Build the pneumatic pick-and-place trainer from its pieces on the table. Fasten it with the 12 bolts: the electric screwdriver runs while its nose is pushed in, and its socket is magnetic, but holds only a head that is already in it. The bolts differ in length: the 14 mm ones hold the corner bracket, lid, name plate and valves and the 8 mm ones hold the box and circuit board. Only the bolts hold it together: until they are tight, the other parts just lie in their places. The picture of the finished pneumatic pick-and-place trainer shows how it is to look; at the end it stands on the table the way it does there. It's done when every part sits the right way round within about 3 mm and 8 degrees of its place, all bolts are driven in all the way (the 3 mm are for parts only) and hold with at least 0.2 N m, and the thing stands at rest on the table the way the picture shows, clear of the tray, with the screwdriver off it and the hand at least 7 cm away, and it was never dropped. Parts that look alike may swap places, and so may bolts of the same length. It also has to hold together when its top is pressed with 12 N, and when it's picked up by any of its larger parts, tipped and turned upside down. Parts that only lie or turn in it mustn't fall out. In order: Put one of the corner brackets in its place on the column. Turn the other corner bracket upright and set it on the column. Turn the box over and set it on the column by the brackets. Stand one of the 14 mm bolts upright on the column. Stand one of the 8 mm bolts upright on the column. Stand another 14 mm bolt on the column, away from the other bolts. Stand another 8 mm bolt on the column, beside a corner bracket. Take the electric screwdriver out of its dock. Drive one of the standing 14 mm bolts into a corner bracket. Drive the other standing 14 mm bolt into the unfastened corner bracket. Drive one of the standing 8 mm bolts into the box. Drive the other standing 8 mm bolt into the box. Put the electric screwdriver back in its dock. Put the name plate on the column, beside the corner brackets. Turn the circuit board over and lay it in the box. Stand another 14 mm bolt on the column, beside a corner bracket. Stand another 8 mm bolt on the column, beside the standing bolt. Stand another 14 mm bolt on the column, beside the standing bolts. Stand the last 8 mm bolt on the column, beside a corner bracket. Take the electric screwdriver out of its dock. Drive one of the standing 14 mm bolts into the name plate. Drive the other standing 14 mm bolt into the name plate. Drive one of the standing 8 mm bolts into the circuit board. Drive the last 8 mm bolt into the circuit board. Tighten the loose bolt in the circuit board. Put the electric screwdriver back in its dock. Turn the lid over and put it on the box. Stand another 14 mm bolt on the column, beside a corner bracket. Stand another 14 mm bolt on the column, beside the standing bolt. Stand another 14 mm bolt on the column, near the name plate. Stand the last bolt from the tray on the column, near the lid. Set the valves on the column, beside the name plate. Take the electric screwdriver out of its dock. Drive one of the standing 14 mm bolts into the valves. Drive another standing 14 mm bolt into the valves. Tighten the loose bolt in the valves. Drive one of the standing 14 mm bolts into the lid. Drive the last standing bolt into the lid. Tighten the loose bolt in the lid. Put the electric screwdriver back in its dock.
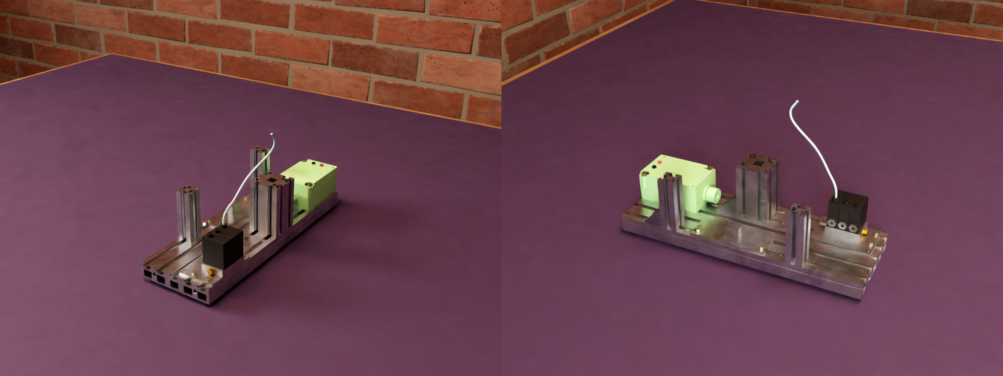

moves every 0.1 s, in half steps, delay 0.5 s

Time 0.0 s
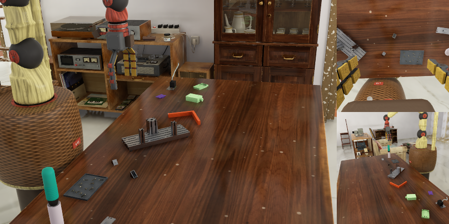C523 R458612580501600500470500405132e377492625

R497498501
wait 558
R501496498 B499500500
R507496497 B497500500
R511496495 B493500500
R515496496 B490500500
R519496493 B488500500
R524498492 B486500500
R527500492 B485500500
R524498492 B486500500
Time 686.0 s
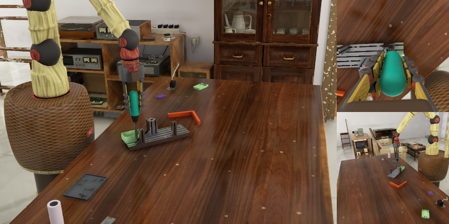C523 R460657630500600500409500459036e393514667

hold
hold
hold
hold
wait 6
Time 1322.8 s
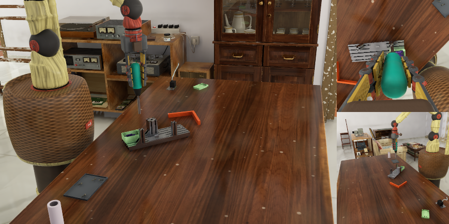C523 R469629637500600499408499460036e388501674

hold
hold
R498496499
hold
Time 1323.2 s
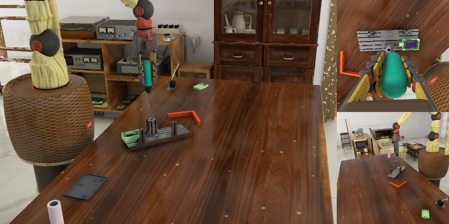C523 R475633651500600498409499458036e393503677

hold
hold
hold
hold
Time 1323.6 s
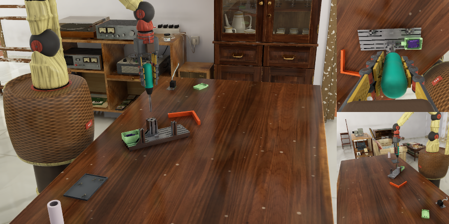C523 R475635651501600499409500458036e393503677

hold
hold
hold
hold
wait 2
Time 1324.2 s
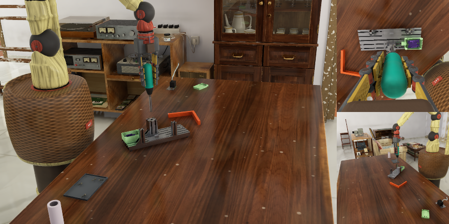C523 R475635651500600499409500458036e393503677

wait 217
R501500503498500503500
R509510508492500512500
R517520514488500521500
R522530517487500523500
R518534512489500517500
R506530506494500508500
R497518501
R494504498
hold
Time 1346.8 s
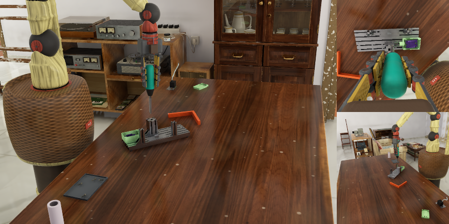C523 R479640653488599492410486459036e404507677

hold
hold
hold
hold
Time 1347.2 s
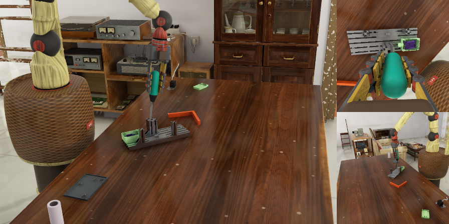C523 R480645654484598490411481459036e410510677

hold
hold
hold
hold
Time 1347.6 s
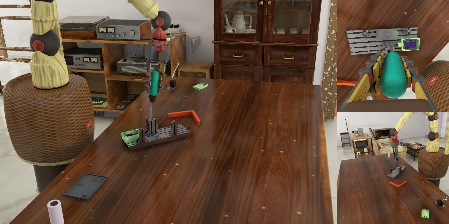C523 R480645654484598490411481459036e410510677

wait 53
R496496499
R496498499
R496500499
R496500499
hold
R496498499
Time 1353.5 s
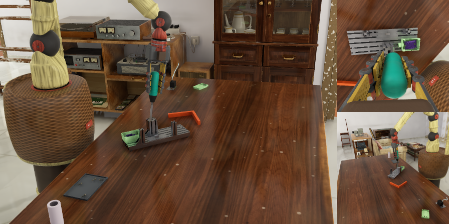C523 R480645654484598490411481459036e410510677

R497498498
R495500497
R497494498
hold
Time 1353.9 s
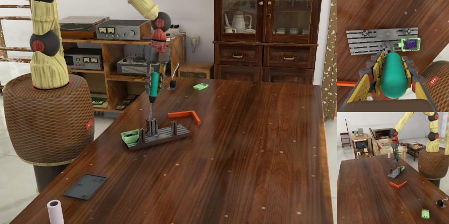C523 R479646654484598490411482459036e410510677

hold
hold
hold
hold
hold
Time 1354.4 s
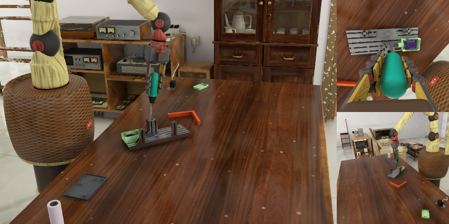C523 R479646654484598490411482459036e410510677

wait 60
R497496498
R497498498
hold
R497500498
hold
R495498497
R488496492503500495500
R480494487509500487500
R473494482512500482500
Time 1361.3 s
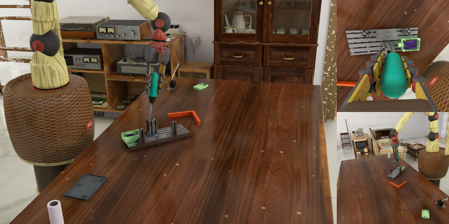C523 R479646654484598490411482459036e410510677

R472494481512500482500
R482494488508488488500
R492496494502472497500
R498498499499460502500
R500498500499458502500
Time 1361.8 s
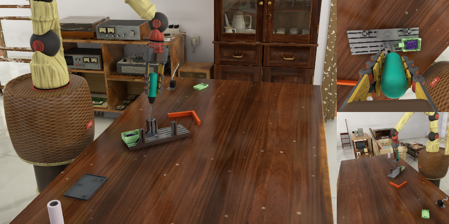C523 R476646652493600495409491459036e404508675

R497496501499460502500
R496496499500460500500
R496496499502460501500
R498496499502460501500
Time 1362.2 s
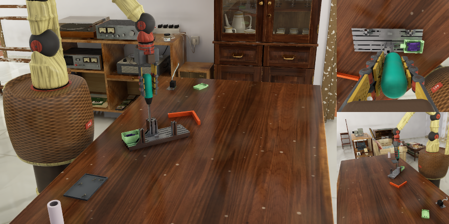C523 R474646651499600498415498447036e400507675

R498496499499458502500
R497498501499458502500
R497498501499460502500
R497498501500460500500
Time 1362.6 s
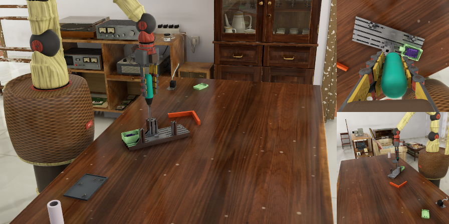C523 R474646651500600498434498425036e399506675

R496496499500460500500
R496496499500460500500
R497498501499460502500
R497498501499460502500
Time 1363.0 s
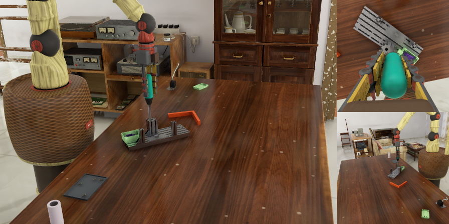C523 R474646652500600498462498407036e400506675

R497496501499458502500
R496496499502458501500
R496496499502460501500
R496498499500462500500
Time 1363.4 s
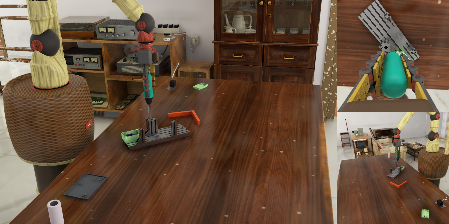C523 R474646652501600498490498400036e399506675

R496498499499472502500
R498496499
hold
hold
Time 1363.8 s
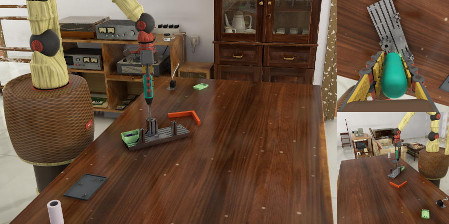C523 R473646653502600498517498401036e399506675

hold
hold
hold
hold
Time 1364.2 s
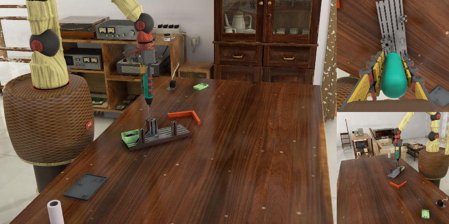C523 R473646653502600498532498405036e399506675

hold
hold
R496492499
R496480499
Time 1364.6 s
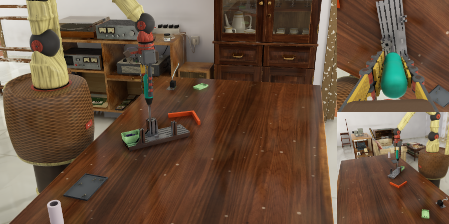C523 R473646653502600498532498405036e399506675

R496468502
R496460499
R495466497
R496478488500504500500
R498490482500518500500
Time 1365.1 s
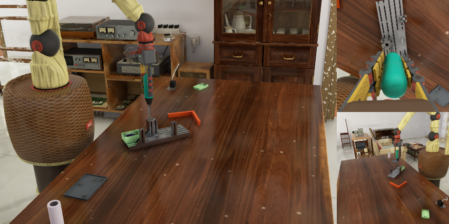C523 R473645653502600498532498405036e398505676

R497500476500540500500
R496506473500558500500
R495512475500566500500
R495512478498570499500
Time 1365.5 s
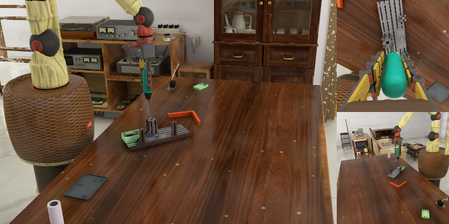C523 R472640652501600498530498405036e395504677

R497512479498570499500
R495512478498570499500
R494514479500570500500
R494516479501572498500
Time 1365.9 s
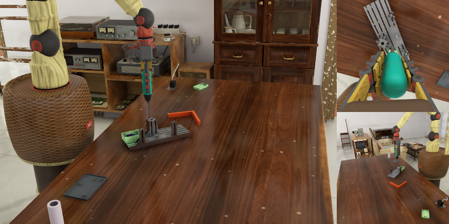C523 R473642647500600498495498400036e397505674

R495516478501572498500
R494518477500568500500
R494520479500558500500
R495520482498544499500
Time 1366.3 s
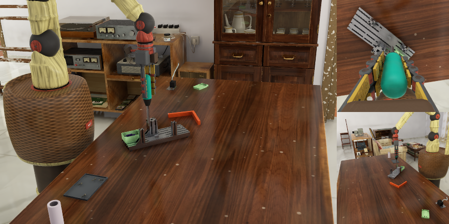C523 R473646642499600498442497419036e400507672

R497516486498524499500
R498516492
R499518497
R499516502
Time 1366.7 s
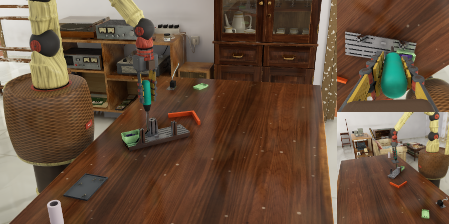C523 R473651637498600499412498453036e403509668

hold
R497498501
hold
hold
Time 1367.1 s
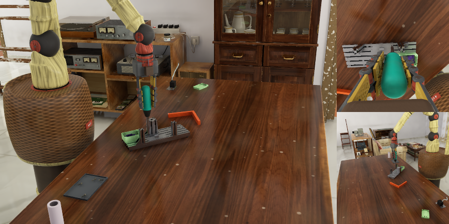C523 R473656635498600498409498459036e406511666

hold
hold
hold
hold
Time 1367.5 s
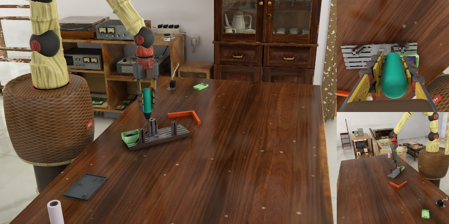C523 R473657636498600498409498458036e406512666

R497494501
hold
hold
hold
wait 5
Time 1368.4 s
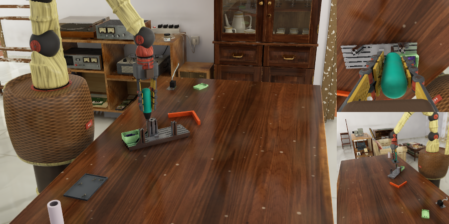C523 R473656636498600498409498458036e406512666

hold
hold
hold
hold
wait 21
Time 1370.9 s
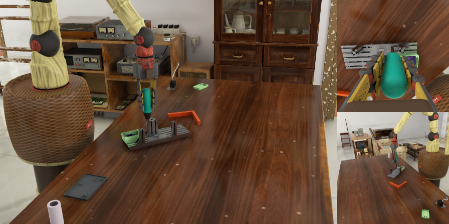C523 R473656636498600498409498458036e406512666

hold
hold
hold
hold
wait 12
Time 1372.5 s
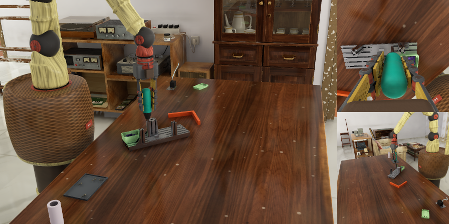C523 R473656636498600498409498458036e406512666

hold
hold
hold
hold
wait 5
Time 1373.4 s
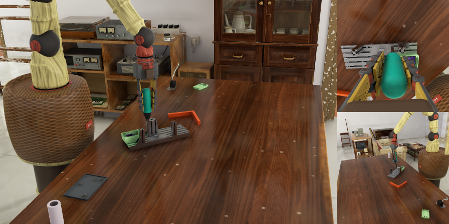C523 R473656636498600498409498458036e406512666

hold
hold
hold
hold
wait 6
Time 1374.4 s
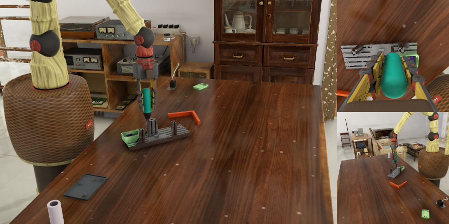C523 R473656636498600498409498458036e406512666

hold
hold
hold
hold
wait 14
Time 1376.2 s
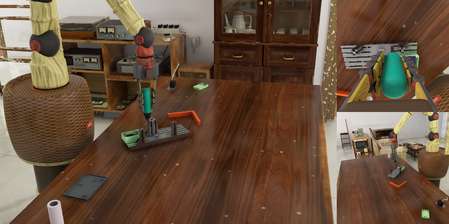C523 R473656636498600498409498458036e406512666

hold
hold
hold
hold
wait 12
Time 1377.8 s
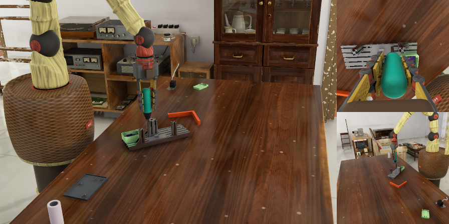C523 R473656636498600498409498458036e406512666

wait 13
R497498501
R497502501
R496504502
R497502501
hold
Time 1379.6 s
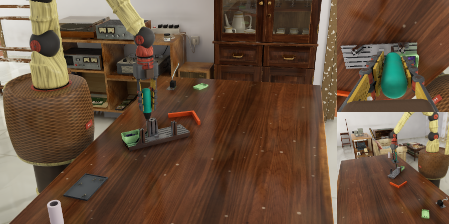C523 R473656636498600498409498458036e406512666

R498498499
R497500501
R497494501
hold
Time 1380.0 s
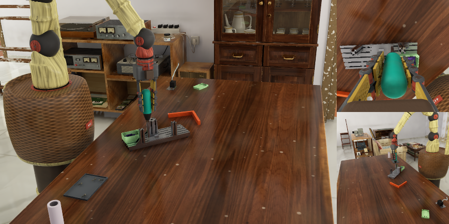C523 R473658636498600498409497458036e407512666

hold
R498496499
hold
hold
hold
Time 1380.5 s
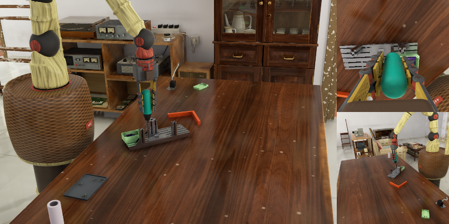C523 R473658636498600498409498458036e407513666

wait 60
R500496500
R501496498
hold
hold
R496494502
R496496502
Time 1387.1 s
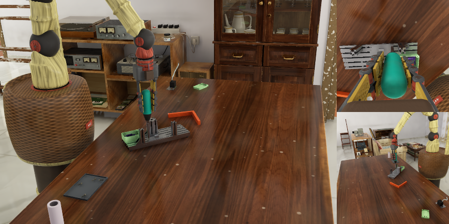C523 R473658636498600498409497458036e407513666

hold
R496496499
R497496498
hold
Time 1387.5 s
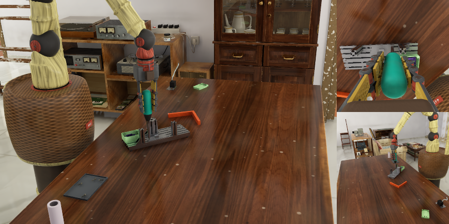C523 R473658636498600498409498458036e407513666

R497498498
R498498499
hold
hold
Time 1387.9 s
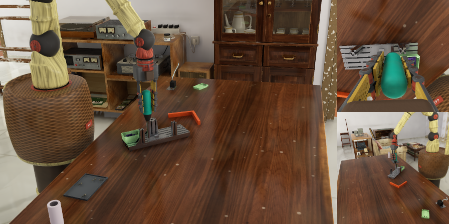C523 R473659636498600498409498458036e407513666

R499496502
hold
hold
hold
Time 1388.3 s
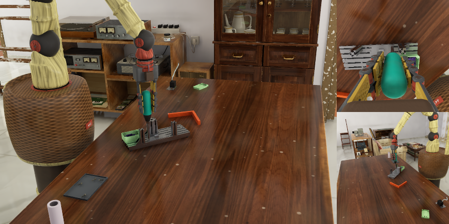C523 R473659636498600499409498458036e408513665

hold
hold
hold
hold
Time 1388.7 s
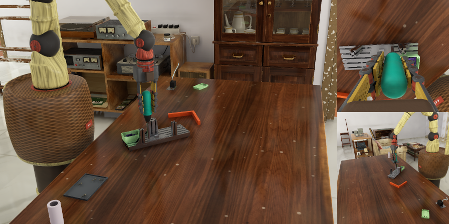C523 R473659636498600498409498458036e408513666

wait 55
R496496499
R496498499
hold
R497498501
R498498499
R498500499
R498500499
R497494501
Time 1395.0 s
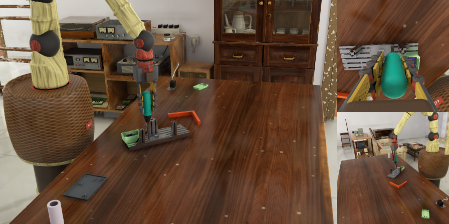C523 R473660636498600498409498458036e408513665

hold
R498496499
R498496499
hold
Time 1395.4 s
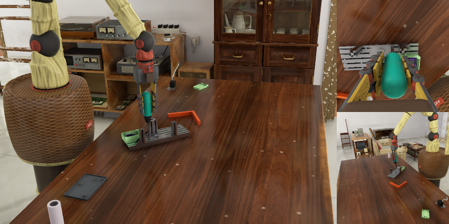C523 R473660636498600499409498458036e408514665

hold
hold
hold
hold
hold
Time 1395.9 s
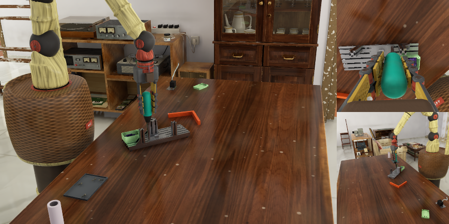C523 R473660636498600499409498458036e408514665

hold
hold
hold
hold
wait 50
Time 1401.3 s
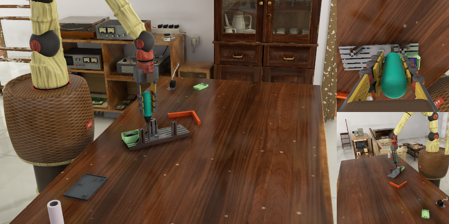C523 R473660636498600499409498458036e408514665

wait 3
R498496499
R500496500
hold
R497496501
R496496502500500500500
R494496501
R496496499
hold
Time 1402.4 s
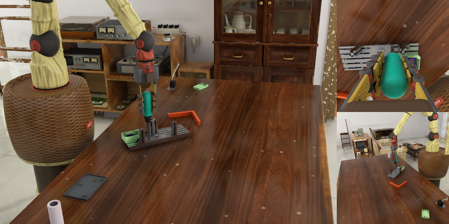C523 R473660636498600499409497458036e408514665

R497496498
R497496498
R499496497
hold
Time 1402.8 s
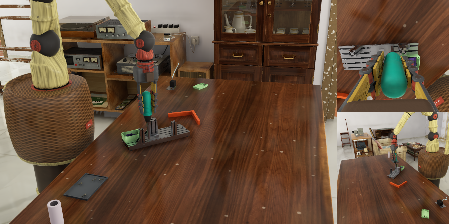C523 R473660636498600498409498458036e408514665

R497496501
R497496501
hold
hold
